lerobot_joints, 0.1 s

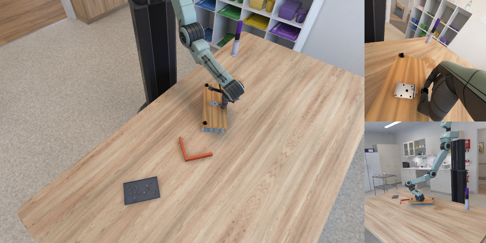R joints -2 29 53 28 -108 -116, 533 94 59, -12 -7 -99, -56 83 1, 7, tips 23 36 129, 24 73 131, 8 53 82, -13 49 73. Torso joints 744. Base. Camera 1158 -508 945, -55 30 -78, 48 88 0
{"j1.pos": -2.1, "j2.pos": 29.4, "j3.pos": 53.2, "j4.pos": 28.5, "j5.pos": -108.0, "j6.pos": -116.3, "grip.pos": 6, "thumb_x.pos": 22.8, "thumb_y.pos": 36.5, "thumb_z.pos": 128.8, "index_x.pos": 24.4, "index_y.pos": 72.7, "index_z.pos": 130.9, "middle_x.pos": 7.9, "middle_y.pos": 53.2, "middle_z.pos": 82.4, "ring_x.pos": -13.2, "ring_y.pos": 49.1, "ring_z.pos": 73.0, "t1.pos": 743.5, "forward.pos": 0.0, "left.pos": 0.0, "turn_left.pos": 0.0}

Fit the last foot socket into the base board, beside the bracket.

{"j1.pos": -2.0, "j2.pos": 29.2, "j3.pos": 52.8, "j4.pos": 28.3, "j5.pos": -107.6, "j6.pos": -116.6, "grip.pos": 0, "thumb_x.pos": 22.9, "thumb_y.pos": 39.4, "thumb_z.pos": 127.4, "index_x.pos": 24.8, "index_y.pos": 70.0, "index_z.pos": 129.7, "middle_x.pos": 7.9, "middle_y.pos": 53.2, "middle_z.pos": 82.5, "ring_x.pos": -13.2, "ring_y.pos": 49.1, "ring_z.pos": 72.9, "t1.pos": 743.6, "forward.pos": 0.1, "left.pos": 0.0, "turn_left.pos": 0.0}
